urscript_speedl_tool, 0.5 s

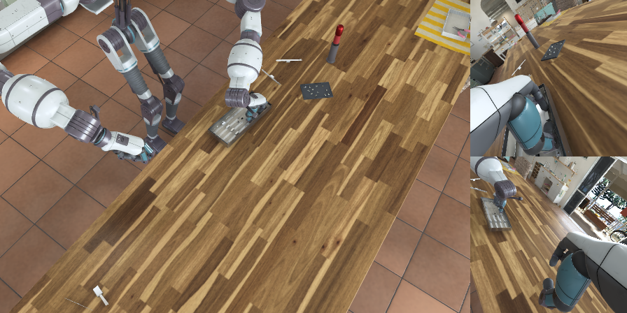R -352 1185 696, 0 100 0, 100 0 -8, 17, tips 25 32 133, 26 85 135, 9 55 93. L 100 1461 1103, 0 100 0, -65 0 -76, 16, tips 24 -31 132, 26 -82 134, 9 -54 89. Base. Camera 1469, 0 86 51, 100 0 0

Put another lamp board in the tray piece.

speedl(in_tool([0.000, 0.000, 0.000, 0.00, 0.00, 0.00]), a=5) # right
rq_move(218) # right
set_thumb([0.000, 0.000, 0.000]) # right
set_index([0.000, 0.000, 0.000]) # right
set_middle([0.000, 0.000, 0.000]) # right
speedl(in_tool([-0.006, -0.022, -0.083, 0.00, 0.00, 0.03]), a=5) # left
rq_move(219) # left
set_thumb([0.000, 0.002, 0.002]) # left
set_index([0.001, -0.006, 0.004]) # left
set_middle([0.000, -0.002, 0.008]) # left
set_base([0.000, 0.000, 0.000])
